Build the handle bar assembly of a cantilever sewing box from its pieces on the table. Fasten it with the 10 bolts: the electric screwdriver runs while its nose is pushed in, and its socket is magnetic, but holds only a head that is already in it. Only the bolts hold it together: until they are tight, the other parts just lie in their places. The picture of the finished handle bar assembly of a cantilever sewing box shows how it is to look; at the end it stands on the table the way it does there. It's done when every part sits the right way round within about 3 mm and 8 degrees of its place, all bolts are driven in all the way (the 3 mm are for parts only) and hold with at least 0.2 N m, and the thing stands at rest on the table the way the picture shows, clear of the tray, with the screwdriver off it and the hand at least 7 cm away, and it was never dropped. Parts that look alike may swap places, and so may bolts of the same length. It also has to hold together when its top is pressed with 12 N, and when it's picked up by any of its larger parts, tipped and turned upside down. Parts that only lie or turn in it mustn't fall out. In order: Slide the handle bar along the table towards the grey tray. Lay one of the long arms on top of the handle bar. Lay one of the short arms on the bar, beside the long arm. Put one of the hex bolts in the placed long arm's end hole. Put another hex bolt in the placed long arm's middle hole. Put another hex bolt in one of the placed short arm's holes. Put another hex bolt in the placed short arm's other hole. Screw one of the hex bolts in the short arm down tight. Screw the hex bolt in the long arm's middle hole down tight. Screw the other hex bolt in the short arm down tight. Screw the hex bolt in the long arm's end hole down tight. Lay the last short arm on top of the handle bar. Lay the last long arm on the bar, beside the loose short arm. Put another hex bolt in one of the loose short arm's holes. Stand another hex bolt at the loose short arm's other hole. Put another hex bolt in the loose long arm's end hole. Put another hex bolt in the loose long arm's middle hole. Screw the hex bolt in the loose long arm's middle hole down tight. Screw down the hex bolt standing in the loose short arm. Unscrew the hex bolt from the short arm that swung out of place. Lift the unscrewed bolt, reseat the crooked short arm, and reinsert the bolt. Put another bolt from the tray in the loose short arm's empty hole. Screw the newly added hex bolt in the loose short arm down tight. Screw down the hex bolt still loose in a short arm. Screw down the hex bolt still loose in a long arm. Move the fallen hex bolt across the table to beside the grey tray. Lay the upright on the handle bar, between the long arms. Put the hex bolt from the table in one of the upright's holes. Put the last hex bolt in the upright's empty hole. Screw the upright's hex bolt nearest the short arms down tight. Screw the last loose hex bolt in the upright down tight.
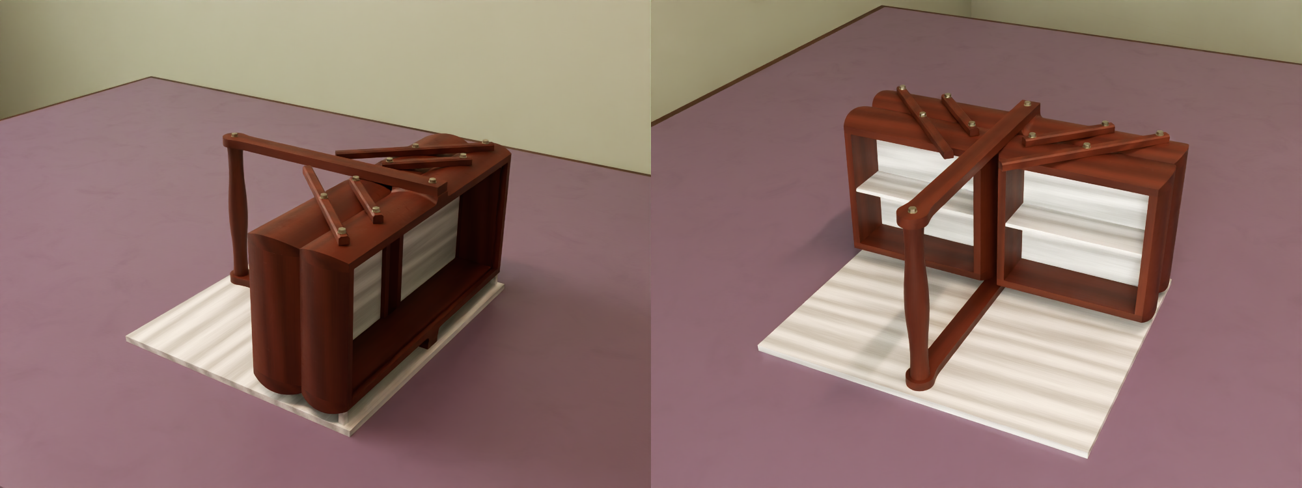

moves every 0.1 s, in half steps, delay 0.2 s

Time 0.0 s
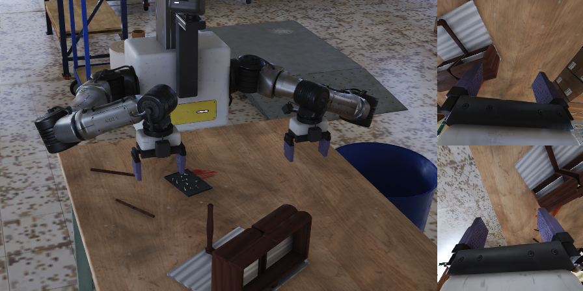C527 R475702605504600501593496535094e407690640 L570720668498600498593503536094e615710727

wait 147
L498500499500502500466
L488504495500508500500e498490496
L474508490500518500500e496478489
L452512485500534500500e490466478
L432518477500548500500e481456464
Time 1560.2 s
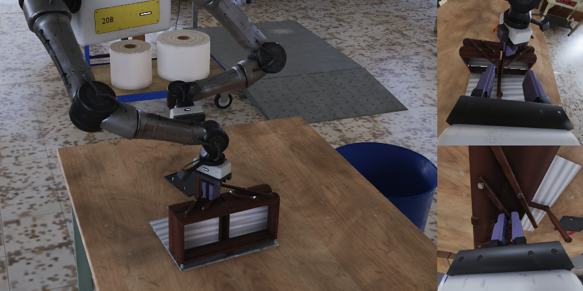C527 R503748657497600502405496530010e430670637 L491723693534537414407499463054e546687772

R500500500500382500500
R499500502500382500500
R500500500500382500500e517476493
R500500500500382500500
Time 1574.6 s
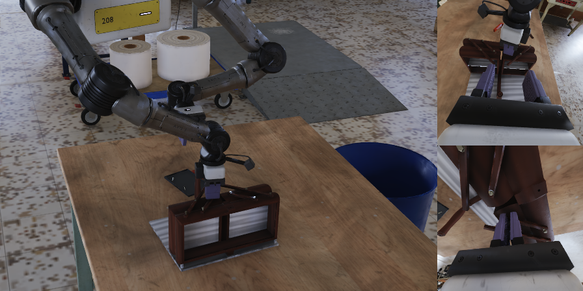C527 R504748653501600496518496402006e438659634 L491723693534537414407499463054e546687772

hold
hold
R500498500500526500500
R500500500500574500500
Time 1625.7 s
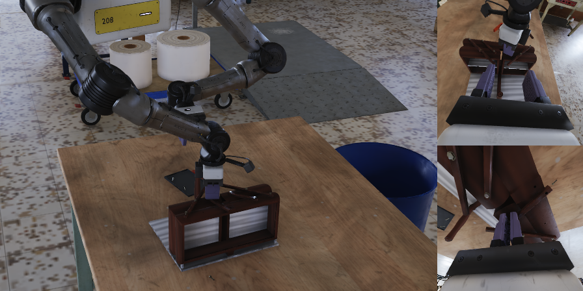C527 R504749653501600496518496402005e439657634 L491723693534537414407499463054e546687772

hold
R500500500500500500500
hold
hold
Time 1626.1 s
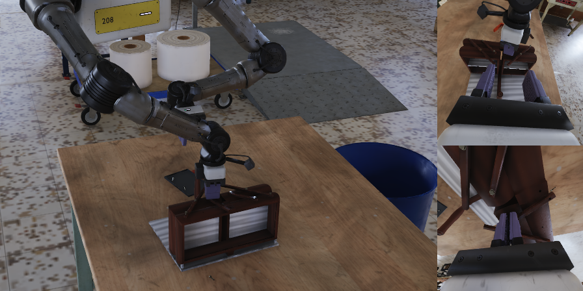C527 R504749653500600496521496402004e439657634 L491723693534537414407499463054e546687772

hold
hold
hold
R500500500500506500500
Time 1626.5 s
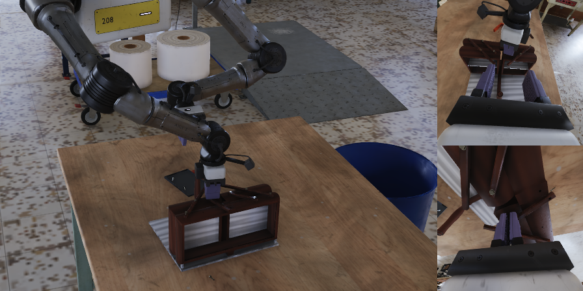C527 R504749653500600496521496402004e439657634 L491723693534537414407499463054e546687772

R499502502500546500500
R499502502500590500500
R499502502500612500500
R499502502500618500500e492516503
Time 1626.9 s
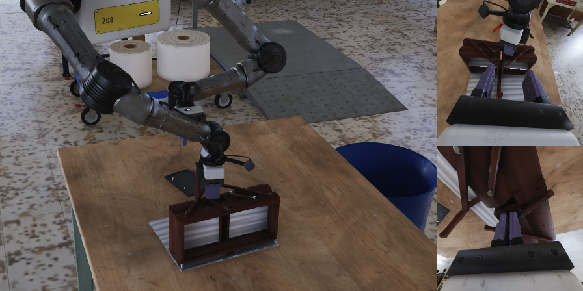C527 R503749654499600496487496401004e438659634 L491723693534537414407499463054e546687772

R499502502500618500500
R500502503502618501500
R500502503503620500500
R500502503501618498500e489518504
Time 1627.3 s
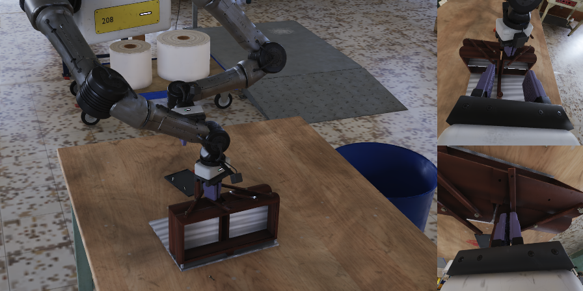C527 R503749655497600497421496438004e435663635 L491723693534537414407499463054e546687772

R500502503500618500500
R500502503500618500500
R500502503501618498500
R503502503501618498500e488522511
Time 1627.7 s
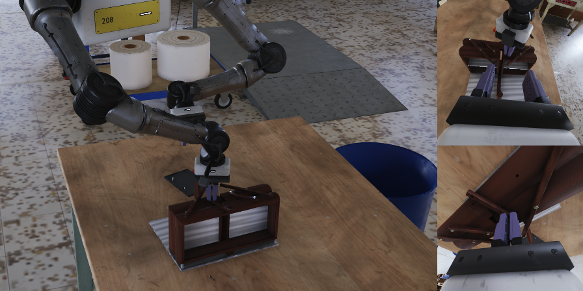C527 R503749656496600501406496533004e432667636 L491723693534537414407499463054e546687772

R503502503501618498500
R503502503501618498500
R503502503501618498500
R504502501501620498500e491524513
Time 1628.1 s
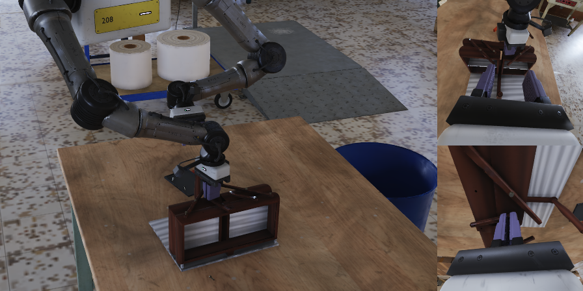C527 R504749657499600504456496590004e430673638 L491723693534537414407499463054e546687772

R504502501501618498500
R504502501500618500500
R503502500498618499500
R503502500498618499500e487528521
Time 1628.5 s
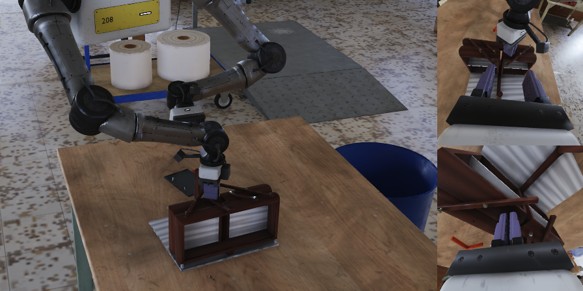C527 R506749656502600504552496585004e427678642 L491723693534537414407499463054e546687772

R503502500500620497500
R504502498498618499500
R504502498498618499500e492526527
R501500498498618499500
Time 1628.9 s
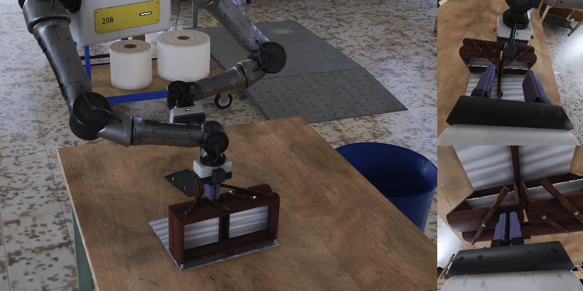C527 R506749655504600501597496524004e425685647 L491723693534537414407499463054e546687772

R501500498501618498500
R501500498500618500500e495526533
R501500498500618500500
R501500498498608499514
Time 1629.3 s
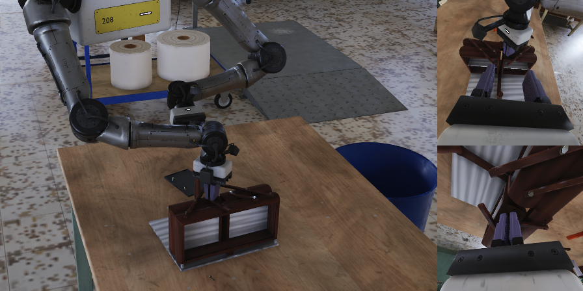C527 R505749653503600497573496431004e423691654 L491723693534537414407499463054e546687772

R500500500498530499505
R500500500500438500500
R500500500500390500500
R498500499500380500500
